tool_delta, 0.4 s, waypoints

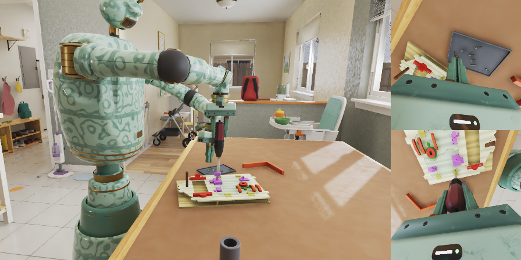R 92 212 950, 0 100 0, -99 0 -11, 34. L 60 349 1053, -11 97 -21, 85 20 50, 2. Base. Camera 410, 0 20 98, 100 0 0

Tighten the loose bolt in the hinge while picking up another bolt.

R501500505500501500490 L478508499524486418498
